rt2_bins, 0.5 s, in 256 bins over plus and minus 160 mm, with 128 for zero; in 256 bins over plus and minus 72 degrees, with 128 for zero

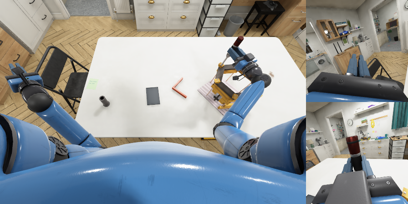R 655 -448 334, 93 36 3, 36 -93 -1, 30. L 452 588 416, 71 70 8, 64 -58 -50, 8. Base. Head 0 64. Camera 90 1 826, 44 0 -90, 0 -100 0

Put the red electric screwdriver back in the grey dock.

0 128 128 128 128 128 128 255 128 128 128 128 128 128 230 128 128 128 128 128
